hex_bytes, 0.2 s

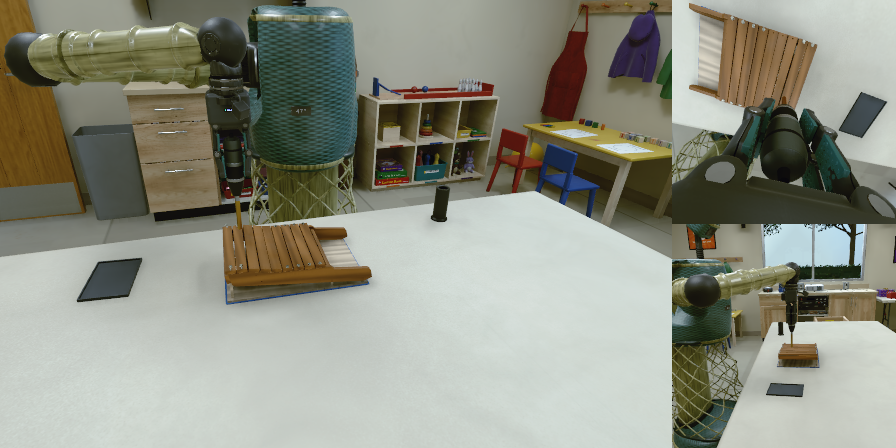R -207 271 810, 0 100 1, -97 0 -26, 35. Base. Camera 517, 1 45 89, 100 -2 0

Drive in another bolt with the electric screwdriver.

A107DD807800800800C61800800800
